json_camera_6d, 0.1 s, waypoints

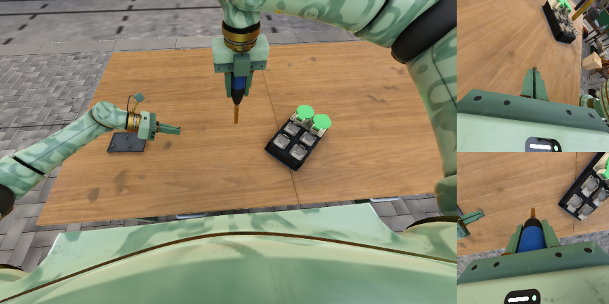R 24 -164 408, 1 44 90, 100 -8 3, 36. L -194 -79 569, 84 12 53, 35 63 -69, 3. Base. Camera 564, 0 -45 -89
{"right": {"position": [0.024, -0.164, 0.408], "rotation": [-0.087, -0.893, 0.442, 0.996, -0.083, 0.030], "gripper": 0.036}, "left": {"position": [-0.194, -0.079, 0.569], "rotation": [0.418, -0.767, -0.487, 0.347, 0.630, -0.695], "gripper": 0.003}, "base": [0.000, 0.000, 0.000]}

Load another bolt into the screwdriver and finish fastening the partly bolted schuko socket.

{"right": {"position": [-0.044, -0.172, 0.404], "rotation": [-0.088, -0.893, 0.441, 0.996, -0.079, 0.041], "gripper": 0.026}, "left": {"position": [-0.115, -0.094, 0.557], "rotation": [0.241, -0.592, -0.769, 0.160, 0.806, -0.570], "gripper": 0.000}, "base": [0.000, 0.001, 0.000]}
